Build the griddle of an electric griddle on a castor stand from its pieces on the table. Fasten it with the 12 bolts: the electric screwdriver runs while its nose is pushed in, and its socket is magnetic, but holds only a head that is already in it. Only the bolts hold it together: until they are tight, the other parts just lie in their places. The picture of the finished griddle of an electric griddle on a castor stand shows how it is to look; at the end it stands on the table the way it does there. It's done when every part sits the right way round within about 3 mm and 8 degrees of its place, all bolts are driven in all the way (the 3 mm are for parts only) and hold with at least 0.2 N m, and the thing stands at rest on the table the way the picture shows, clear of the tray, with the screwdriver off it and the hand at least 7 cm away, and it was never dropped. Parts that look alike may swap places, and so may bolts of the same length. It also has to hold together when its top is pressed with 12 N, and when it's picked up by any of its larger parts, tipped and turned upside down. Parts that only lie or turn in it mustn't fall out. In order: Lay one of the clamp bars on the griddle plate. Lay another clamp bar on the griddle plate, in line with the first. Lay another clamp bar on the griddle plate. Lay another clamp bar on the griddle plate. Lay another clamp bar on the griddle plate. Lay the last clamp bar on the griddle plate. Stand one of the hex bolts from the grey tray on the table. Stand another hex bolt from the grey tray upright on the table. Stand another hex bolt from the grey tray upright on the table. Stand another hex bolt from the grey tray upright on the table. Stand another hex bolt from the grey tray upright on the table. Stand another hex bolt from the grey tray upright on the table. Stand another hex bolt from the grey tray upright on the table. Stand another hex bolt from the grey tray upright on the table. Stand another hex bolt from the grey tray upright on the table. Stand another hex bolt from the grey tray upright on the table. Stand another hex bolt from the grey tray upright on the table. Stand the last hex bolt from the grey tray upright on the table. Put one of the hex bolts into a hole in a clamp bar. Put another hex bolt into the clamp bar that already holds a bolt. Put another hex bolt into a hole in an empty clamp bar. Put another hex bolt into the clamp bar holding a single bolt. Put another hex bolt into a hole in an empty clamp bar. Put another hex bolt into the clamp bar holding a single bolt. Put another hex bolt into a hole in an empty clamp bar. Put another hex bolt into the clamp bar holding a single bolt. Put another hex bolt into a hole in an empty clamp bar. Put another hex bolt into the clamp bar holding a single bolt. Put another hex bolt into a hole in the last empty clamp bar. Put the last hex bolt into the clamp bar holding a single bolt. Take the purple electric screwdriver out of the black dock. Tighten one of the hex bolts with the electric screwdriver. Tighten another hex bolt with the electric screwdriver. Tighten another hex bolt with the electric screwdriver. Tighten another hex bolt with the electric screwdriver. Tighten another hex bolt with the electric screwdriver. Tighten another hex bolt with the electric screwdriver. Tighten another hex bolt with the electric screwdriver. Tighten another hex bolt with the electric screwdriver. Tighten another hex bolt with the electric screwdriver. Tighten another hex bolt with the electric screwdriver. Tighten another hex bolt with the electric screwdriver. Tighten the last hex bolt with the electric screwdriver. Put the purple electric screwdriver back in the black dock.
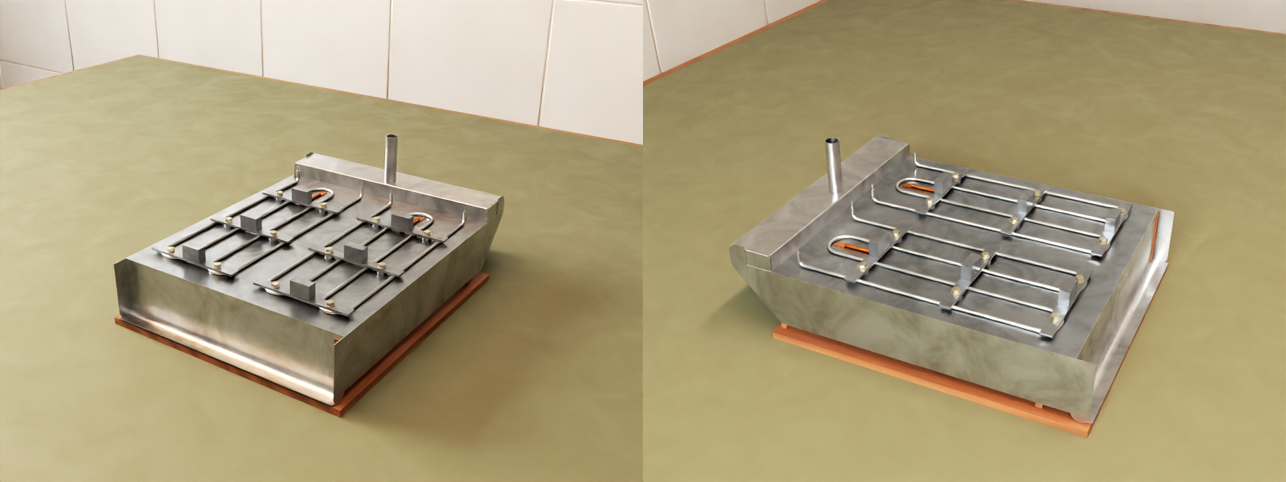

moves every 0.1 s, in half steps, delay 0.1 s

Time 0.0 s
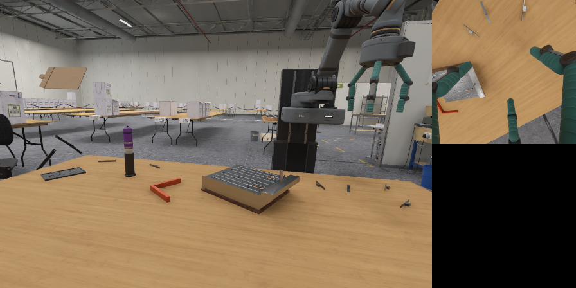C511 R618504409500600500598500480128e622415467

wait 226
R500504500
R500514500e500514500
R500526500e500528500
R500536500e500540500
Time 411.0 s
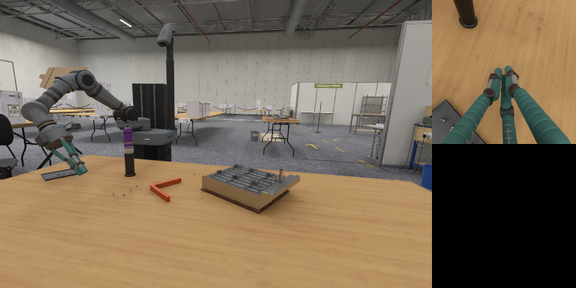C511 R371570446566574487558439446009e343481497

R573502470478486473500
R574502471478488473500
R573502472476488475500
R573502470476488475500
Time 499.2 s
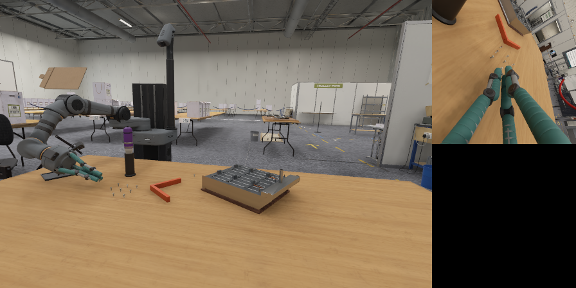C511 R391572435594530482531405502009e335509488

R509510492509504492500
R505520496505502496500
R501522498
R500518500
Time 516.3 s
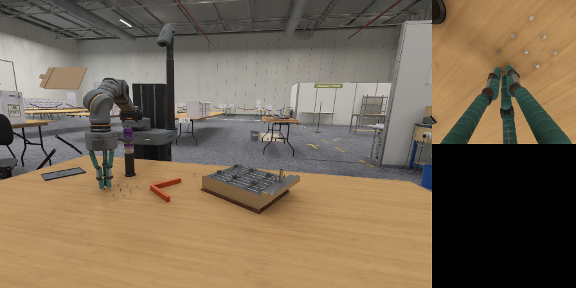C511 R399577432500600500598500480013e389489488

hold
hold
hold
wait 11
R497516500
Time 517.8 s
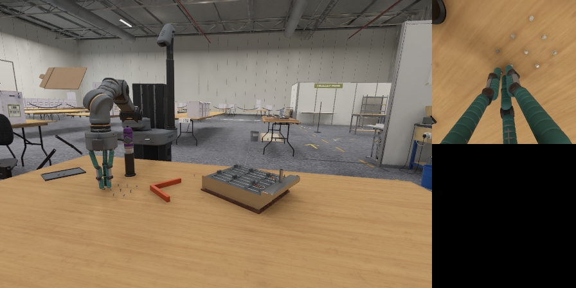C511 R399577432500600500598500480013e389489488

R497512500502500504521
R499504502
R500496500
R502494501
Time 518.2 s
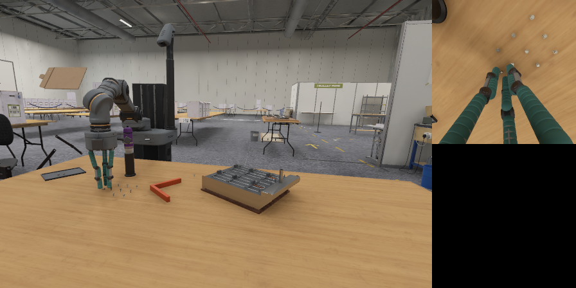C511 R399577432500600500598500480024e389489488

R500490500
hold
hold
hold
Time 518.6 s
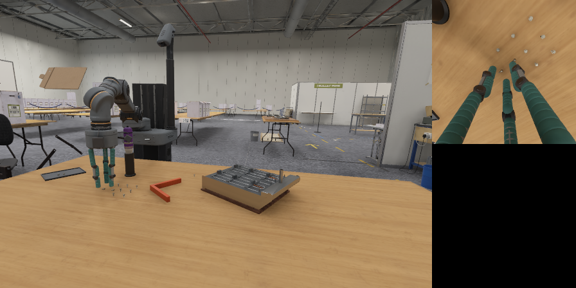C511 R399575432499600501598501480034e389489488

hold
hold
hold
R500500500
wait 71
R500496500
R500492500500498497500
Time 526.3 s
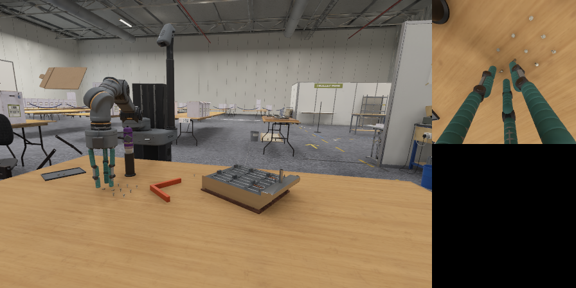C511 R399575432499600501598502480034e389489488

R499492502
R499494502
R502498501
R502502501
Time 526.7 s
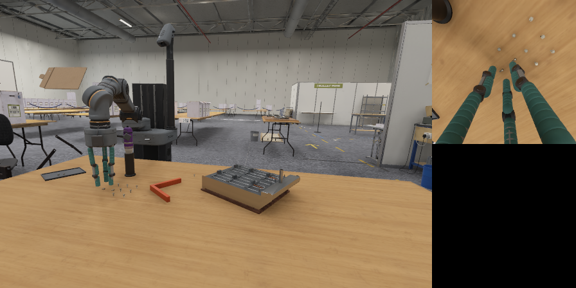C511 R399574432500600501598500480034e388488489

R500504500
hold
hold
hold
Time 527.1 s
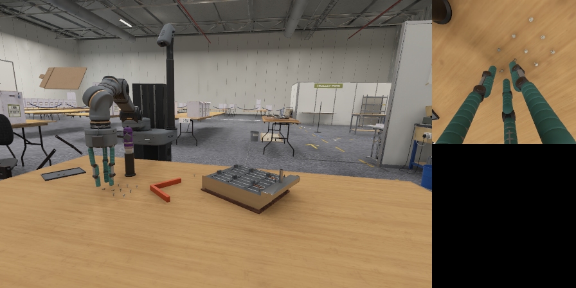C511 R399574432500600501598500480034e388488489

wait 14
R500500500498500499480
hold
hold
hold
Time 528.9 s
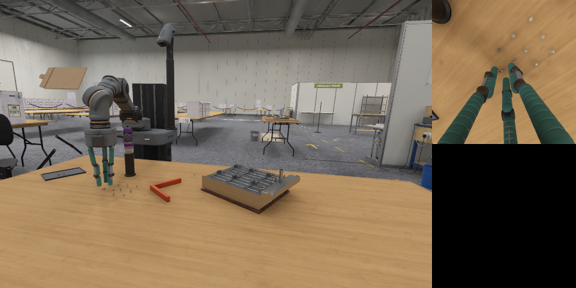C511 R399574432500600500598500480017e388487489

hold
hold
R500504500
R500510500
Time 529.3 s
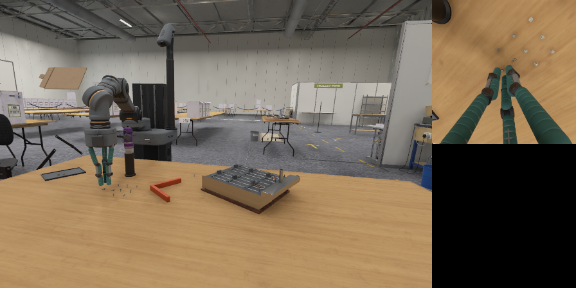C511 R399574432500600500598500480014e388487489

R500514500498500499500
R501514498
R500512500497500500500
R500514500
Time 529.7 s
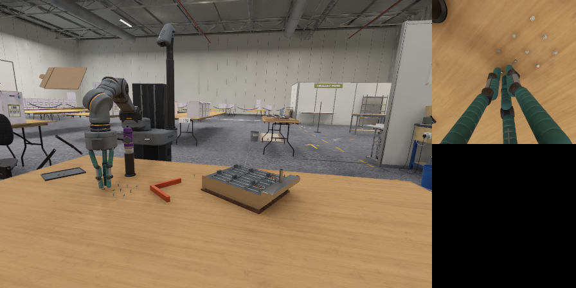C511 R399577432501600499598499480014e388487489

R500512500
R500510500
R500506500
hold
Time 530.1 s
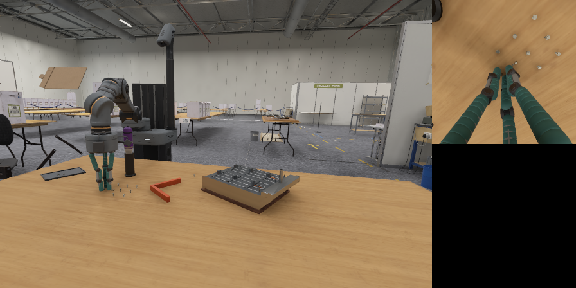C511 R399580432500600498598499481014e388488489

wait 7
R500500500500500500495
hold
hold
hold
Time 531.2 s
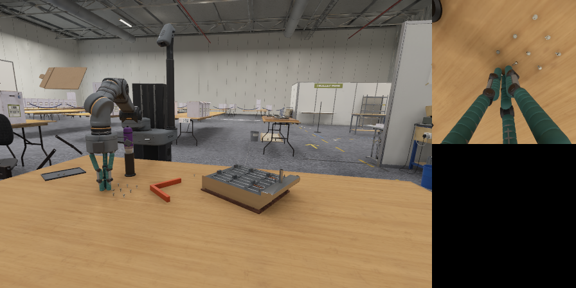C511 R399580432500600498598499480010e388487489

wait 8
R500494500
R500488500
R500480500
R500476500
